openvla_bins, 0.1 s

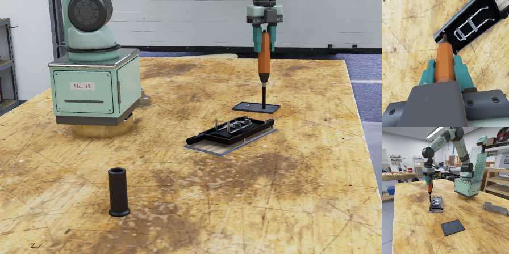R 216 -234 1755, 2 96 29, -94 12 -32, 32. Camera 570, -2 -95 -30

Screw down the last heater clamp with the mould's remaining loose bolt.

128 128 127 129 129 128 0
